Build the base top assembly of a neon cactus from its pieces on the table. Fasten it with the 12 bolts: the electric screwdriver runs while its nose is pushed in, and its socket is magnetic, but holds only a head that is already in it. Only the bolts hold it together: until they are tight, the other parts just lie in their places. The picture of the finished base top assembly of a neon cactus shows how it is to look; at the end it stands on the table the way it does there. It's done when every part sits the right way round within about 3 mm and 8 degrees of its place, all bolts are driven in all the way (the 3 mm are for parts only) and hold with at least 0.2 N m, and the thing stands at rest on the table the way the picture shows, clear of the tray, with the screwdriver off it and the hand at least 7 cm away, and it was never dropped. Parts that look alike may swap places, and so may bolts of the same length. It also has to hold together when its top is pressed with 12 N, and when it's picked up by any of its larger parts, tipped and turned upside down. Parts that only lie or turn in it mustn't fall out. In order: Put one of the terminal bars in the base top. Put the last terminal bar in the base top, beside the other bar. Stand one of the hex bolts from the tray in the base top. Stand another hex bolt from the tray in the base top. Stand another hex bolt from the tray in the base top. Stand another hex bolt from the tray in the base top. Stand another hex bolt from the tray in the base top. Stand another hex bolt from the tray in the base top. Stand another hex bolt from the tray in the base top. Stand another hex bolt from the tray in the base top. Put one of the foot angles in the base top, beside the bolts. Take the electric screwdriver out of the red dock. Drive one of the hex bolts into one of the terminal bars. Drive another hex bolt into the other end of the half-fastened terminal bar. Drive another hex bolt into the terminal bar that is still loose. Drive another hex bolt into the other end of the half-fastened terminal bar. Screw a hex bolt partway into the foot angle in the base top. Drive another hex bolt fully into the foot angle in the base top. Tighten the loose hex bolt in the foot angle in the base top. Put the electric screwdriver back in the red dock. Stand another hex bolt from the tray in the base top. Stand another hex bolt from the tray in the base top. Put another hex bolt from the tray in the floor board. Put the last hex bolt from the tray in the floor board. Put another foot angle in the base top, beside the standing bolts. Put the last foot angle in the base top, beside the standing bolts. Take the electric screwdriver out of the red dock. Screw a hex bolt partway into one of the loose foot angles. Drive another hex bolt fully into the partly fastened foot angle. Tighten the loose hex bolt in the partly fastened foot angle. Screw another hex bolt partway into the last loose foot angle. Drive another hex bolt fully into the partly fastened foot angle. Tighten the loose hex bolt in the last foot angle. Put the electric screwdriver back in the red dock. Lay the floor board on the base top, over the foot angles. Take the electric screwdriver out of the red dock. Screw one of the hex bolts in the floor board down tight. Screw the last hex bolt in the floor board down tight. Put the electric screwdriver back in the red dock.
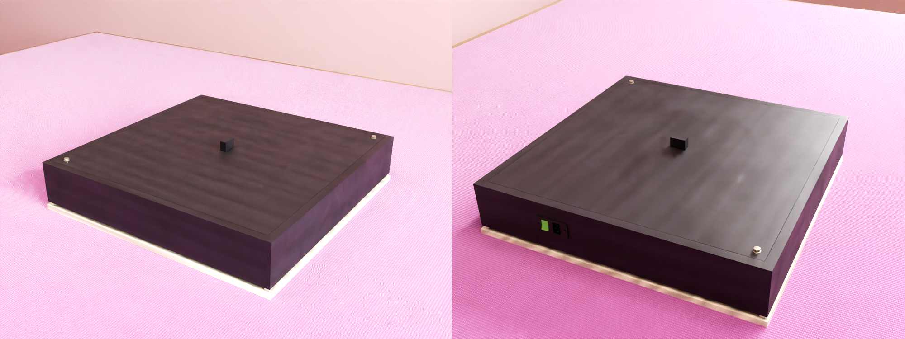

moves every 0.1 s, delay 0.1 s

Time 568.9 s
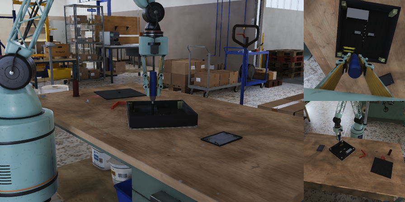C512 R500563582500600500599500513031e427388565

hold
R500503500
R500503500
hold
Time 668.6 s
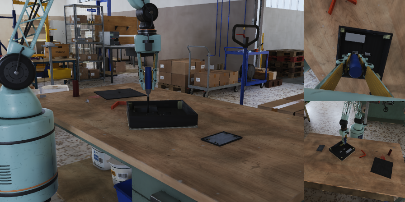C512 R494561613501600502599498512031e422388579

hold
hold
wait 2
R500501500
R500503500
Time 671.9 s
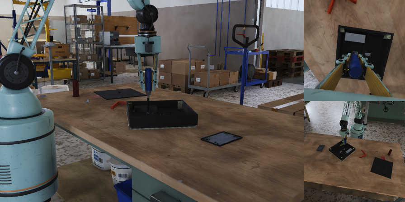C512 R494562614502600502599498512031e423388579

hold
hold
hold
hold
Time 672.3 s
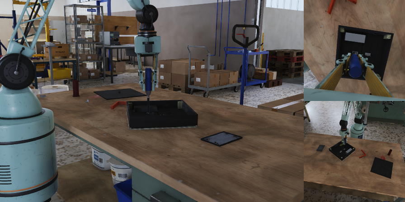C512 R494562613502600502599498512031e423388579

hold
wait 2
R499501500
R500503500
R500504500
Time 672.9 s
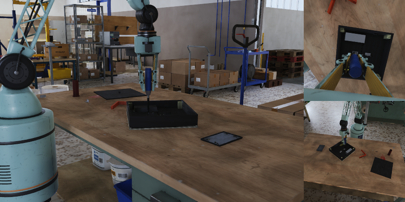C512 R494563613502600502599498512031e423388579

R500505499
hold
R500503500
hold
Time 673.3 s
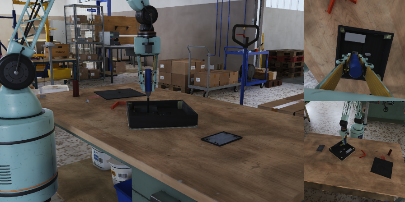C512 R494563613502600503599498512031e424388579

hold
hold
hold
hold
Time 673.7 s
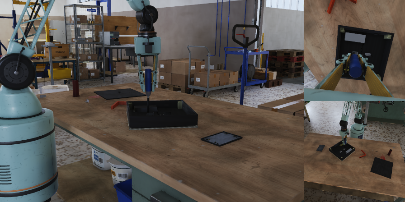C512 R494563613502600502599498512031e424388579

hold
hold
hold
hold
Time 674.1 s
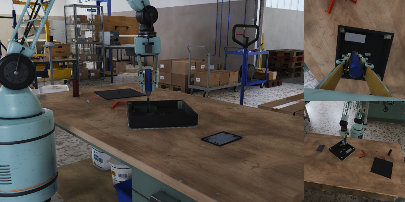C512 R494563613502600502599498512031e424388579

hold
hold
hold
hold
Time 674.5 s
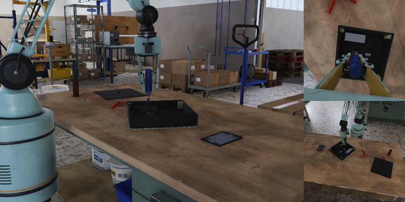C512 R494563613502600503599498512031e424388579

hold
R500503500
hold
R500503500
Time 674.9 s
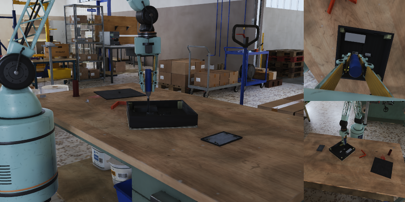C512 R494564613501600503599498513031e424389579

hold
hold
hold
hold
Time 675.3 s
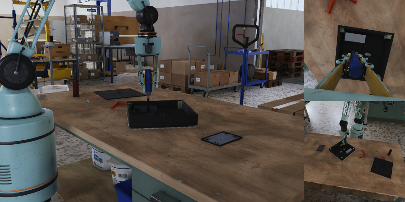C512 R494564613501600503599498512031e424389579

R500503499
hold
hold
hold
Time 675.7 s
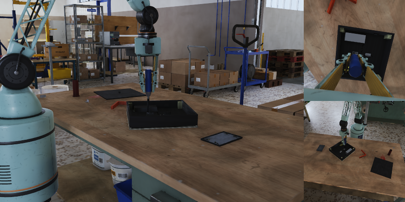C512 R494564613501600503599498513031e424389579

R500503500
hold
hold
hold
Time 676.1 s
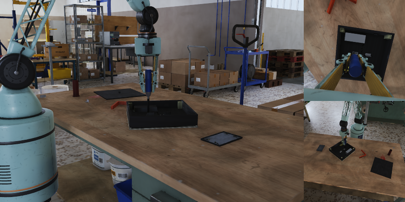C512 R494564614501600503599499512031e425389580

R499503499
hold
hold
hold
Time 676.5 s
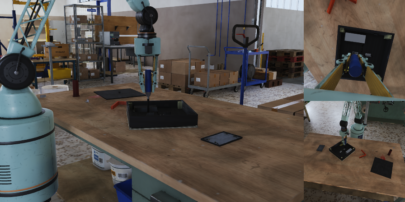C512 R494564613502600503599498512031e424389579

hold
R500503500
hold
hold
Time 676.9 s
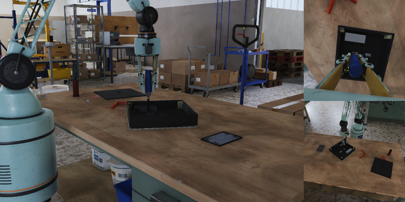C512 R494564614501600503599498513031e425389580

R500503499
hold
hold
hold
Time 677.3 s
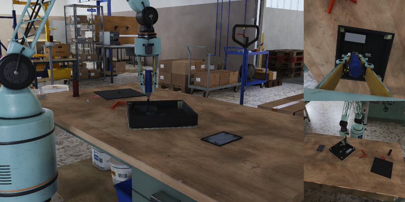C512 R494564613501600503599498513031e425389580

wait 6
R500501500
R500499500
R499498499
hold
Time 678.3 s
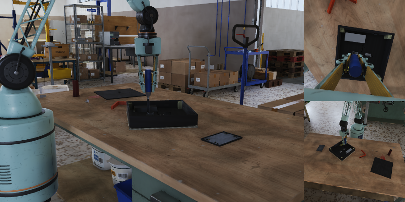C512 R494564614501600503599498513031e424389579

hold
hold
hold
R500500500
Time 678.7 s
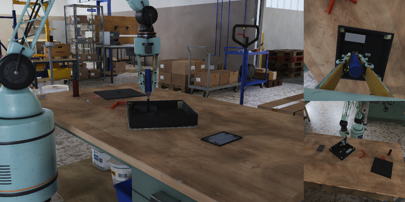C512 R494564613502600503599498512031e424388579

hold
hold
hold
hold
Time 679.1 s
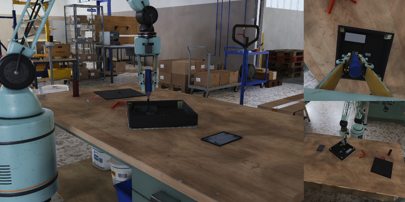C512 R494564613502600502599498512031e424388579

hold
hold
hold
hold
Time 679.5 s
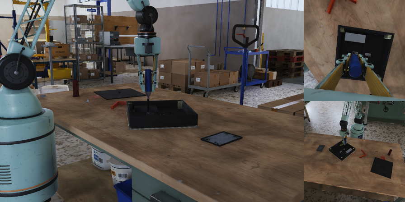C512 R494564613502600503599498512031e424388579

hold
hold
hold
R502497500
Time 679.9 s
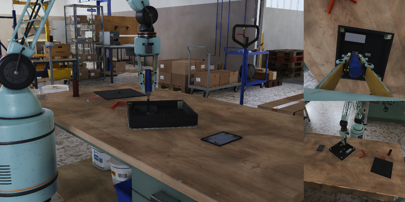C512 R494564613502600503599498512031e424388579

R507492500
R511489500500500500500
R512494501
R510500501
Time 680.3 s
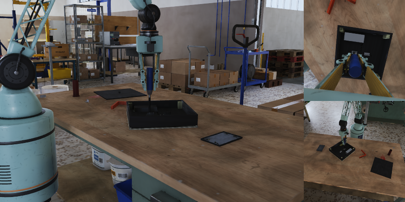C512 R497561613501600502599499513031e425389579

hold
R501499500
hold
hold
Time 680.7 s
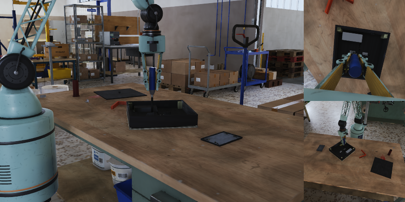C512 R499562614501600503599498512031e426389579

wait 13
R500499501
hold
R500500501
R500501501
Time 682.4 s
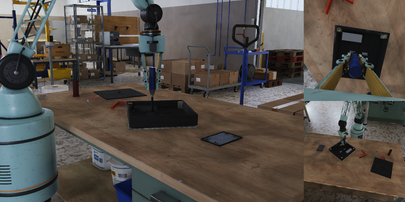C512 R499562614501600502599498512031e426389580

R500502500
R500502500
R500502500
R500503500
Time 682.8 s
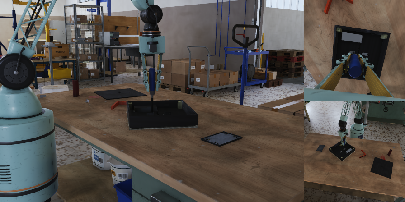C512 R499562614501600502599498512031e427390580

R500504500
R500505500
R500505500
R500505500
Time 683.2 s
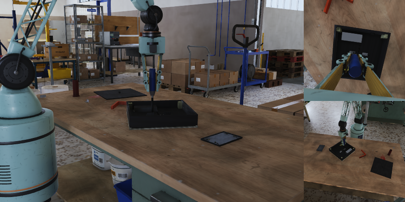C512 R499563614501600502599499512031e427390580

R500504501501500500500
hold
R500503500
hold
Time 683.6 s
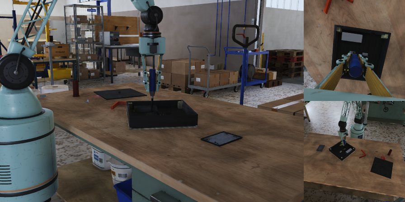C512 R499564614501600502599499512031e428390580

R499503500
R499503500
hold
hold
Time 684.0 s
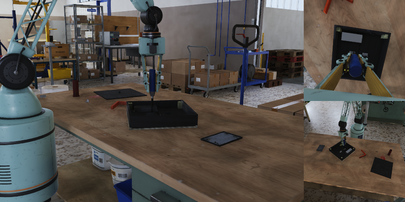C512 R499564614501600503599498512031e428390580

hold
hold
hold
hold
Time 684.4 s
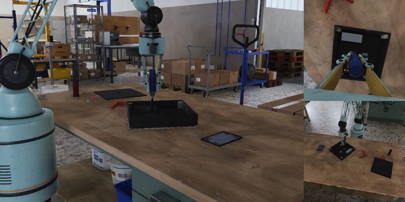C512 R499564614501600503599499512031e428390580

hold
R500504499
hold
hold
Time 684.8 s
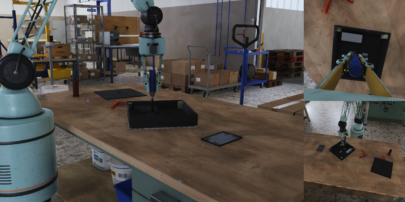C512 R499564614501600503599499512031e428390580

hold
hold
hold
hold
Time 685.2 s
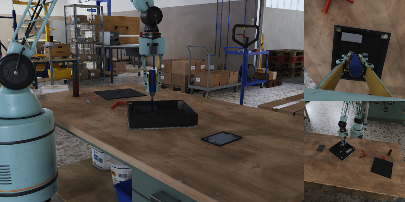C512 R499564614501600503599498512031e428390580

hold
hold
hold
hold
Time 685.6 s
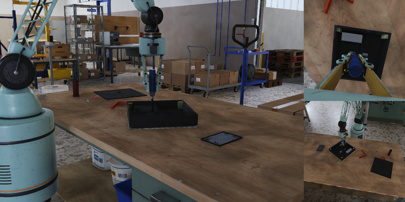C512 R499564614501600503599499512031e428390580

R500503499
hold
hold
hold
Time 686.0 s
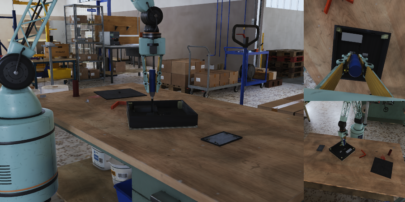C512 R499564614501600503599499512031e428390580

hold
R500504499
hold
hold
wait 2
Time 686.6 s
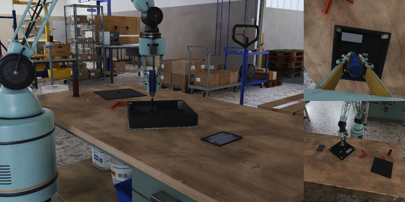C512 R499564614501600504599499512031e428390580

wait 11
R500502499
R500500499
R500498499
hold
hold
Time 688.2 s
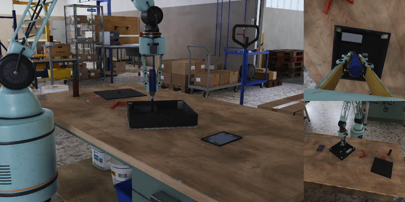C512 R499564614501600504599499512031e428390580

hold
hold
hold
hold
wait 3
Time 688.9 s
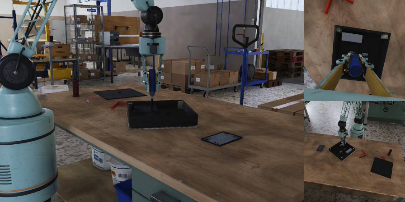C512 R499564614501600504599499512031e428390580

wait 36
R500499500
R500494500
R500487500
R500478499
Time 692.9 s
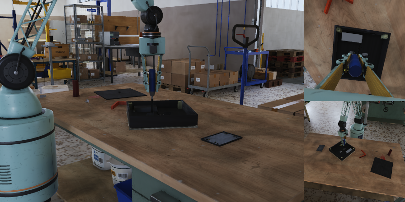C512 R499563614501600503599499512031e426389579

R498474503
R488474513
R477476526
R468483535
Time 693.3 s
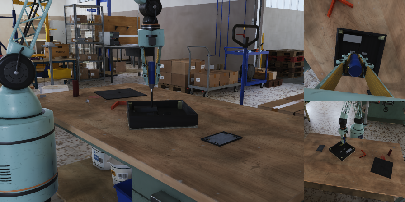C512 R496552617502600503599498512031e416385578

R463491538
R462496539
R462497540
R462497541
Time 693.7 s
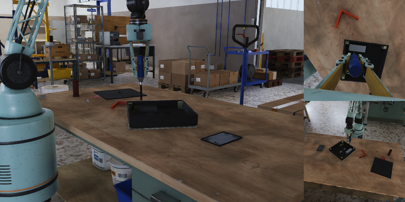C512 R481548634503600501599497512031e406383584

R462496541
R462496540
R463496540
R463496540
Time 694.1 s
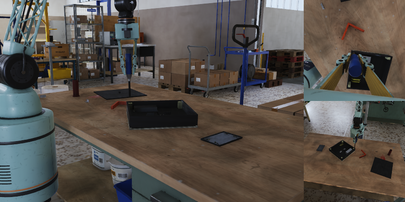C512 R464547651503600501599497512031e399383589

R463496540
R463496540
R462495539
R461494538
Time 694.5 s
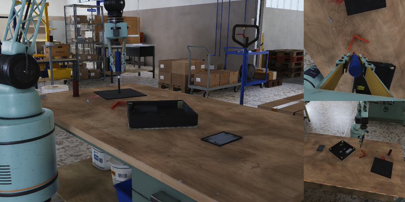C512 R449545668503600501599497512031e393383596

R461495538
R462495540503500503500
R462495540
R463495540
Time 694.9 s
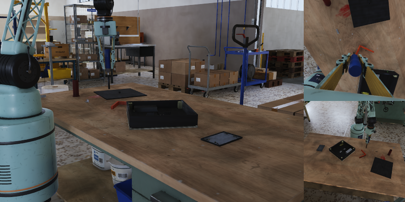C512 R432543685503600502599497512031e387384602

R464494540
R464495539
R463496539
R462497540
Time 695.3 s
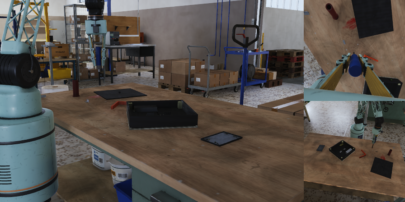C512 R416540702502600502599497512031e382386611

R461497540
R462496540
R464496539
R464496540
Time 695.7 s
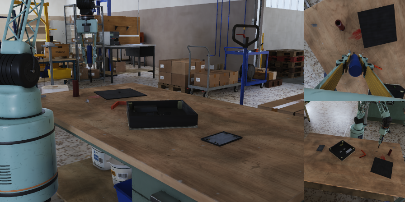C512 R400539719502600502599497512031e376390621

R462496541
R462496541
R464495541
R468496539
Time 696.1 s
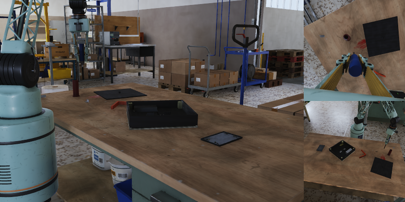C512 R384537736502600502599498512031e370396633

R472498534
R480500525
R487499516
R493499509
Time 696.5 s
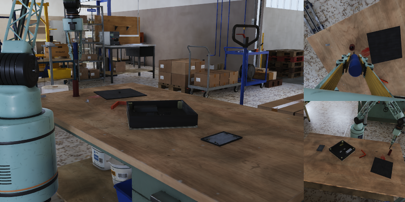C512 R373536749502600502599498512031e366400641

R495499505
R496499505
R496498505
R496499504
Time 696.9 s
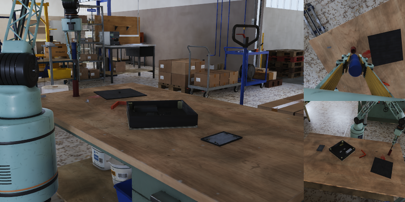C512 R371536751501600504599499512031e365401641

R497499503
R498499502
hold
hold
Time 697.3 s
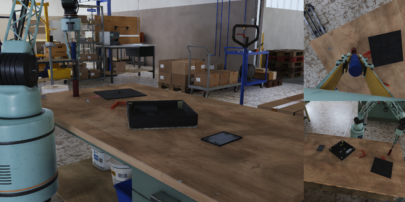C512 R370536753501600504599498512031e365402642

hold
hold
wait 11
R500503500
R500514499
